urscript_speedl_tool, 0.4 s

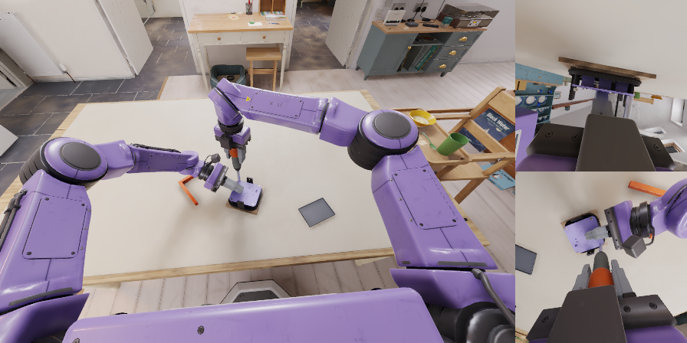R -72 465 408, 0 100 1, -91 -1 42, 37. L -68 603 364, 85 46 -24, 28 0 96, 0. Base. Camera 653, 0 80 60, 100 0 0

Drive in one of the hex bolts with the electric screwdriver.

speedl(in_tool([0.000, 0.000, 0.000, 0.00, 0.00, 0.00]), a=5) # right
rq_move(255) # right
speedl(in_tool([0.000, 0.000, 0.000, 0.00, 0.00, 0.00]), a=5) # left
rq_move(255) # left
set_base([0.000, 0.000, 0.000])
